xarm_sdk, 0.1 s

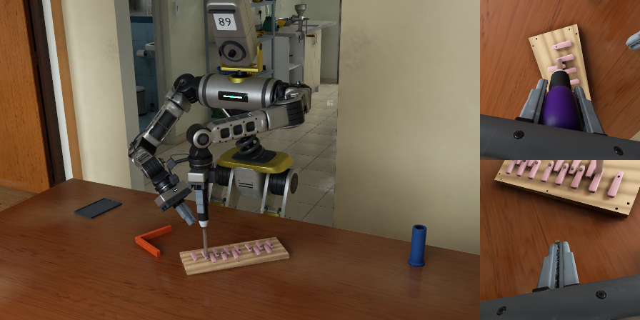R 458 19 69, 2 66 -75, 97 -19 -14, 2. L 565 131 183, 0 0 -100, -97 -26 0, 34. Base. Camera 1817 891 829, -84 -43 -33, -45 89 -2
right.set_servo_cartesian([457.6, 19.2, 68.7, -169.5, -39.9, 72.1])
right.set_gripper_position(14)
left.set_servo_cartesian([565.0, 130.8, 183.5, -179.9, 0.2, -74.9])
left.set_gripper_position(264)
base.move(0.0, 0.0, 0.0)

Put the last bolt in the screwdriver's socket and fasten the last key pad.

right.set_servo_cartesian([453.3, 73.2, 66.5, -171.6, -45.7, 76.5])
right.set_gripper_position(27)
left.set_servo_cartesian([564.9, 130.9, 175.2, -180.1, 0.1, -75.0])
left.set_gripper_position(185)
base.move(-0.2, 0.0, 0.0)
